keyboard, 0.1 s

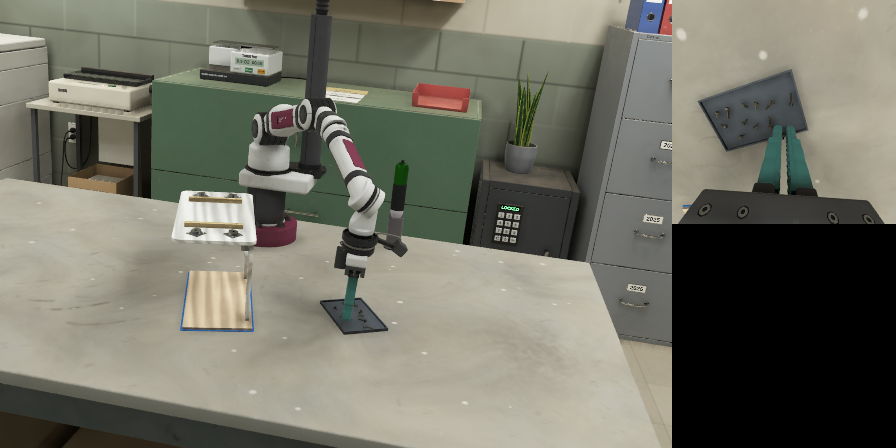R 80 638 1344, -6 100 3, -5 3 -100, 6. Camera 669, 3 32 95, 100 -9 0

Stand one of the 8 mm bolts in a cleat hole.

> a11 r7 w7 i2 l2 x6
